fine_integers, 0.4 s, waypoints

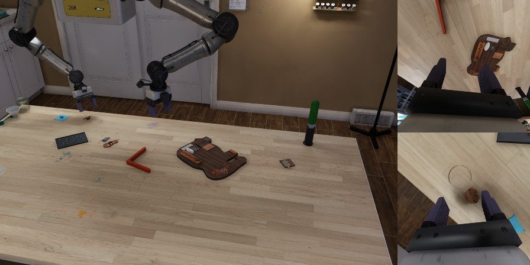R -77 -183 830, 28 38 -88, 80 -60 0, 68. L 230 338 1036, 0 0 -100, -84 55 0, 68. Base. Camera 1515 789 1780, -83 -18 -53, -21 98 0
-7733,-18326,83013,-25496,-12793,-6355,6850,22994,33815,103625,14950,-27623,18,6788,0,0,0

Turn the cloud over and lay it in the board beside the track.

-7699,-18161,82965,-25491,-12787,-6365,6850,23035,33960,103669,14953,-27629,11,6788,28,-1628,5
